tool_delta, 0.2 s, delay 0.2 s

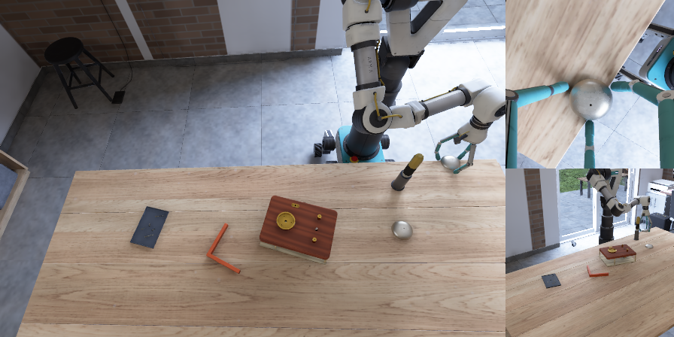R 680 1039 586, 0 99 -13, 2 13 99, 74, tips 0 -44 200, 38 22 199, -38 21 200. Base. Camera 1808, -8 86 50, 100 9 0

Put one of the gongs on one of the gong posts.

R500501504500500500501t500500500i500500500m500500500 B500500500
